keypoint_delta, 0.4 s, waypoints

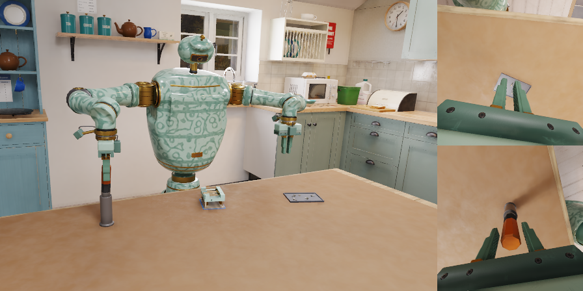R -351 372 1092, -2 100 1, -28 -1 96, 46. L 313 366 1496, 0 100 -1, 94 0 34, 14. Base. Camera 549, 1 23 97, 100 -4 0

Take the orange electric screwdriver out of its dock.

R499531500501501499501501499 L500500500
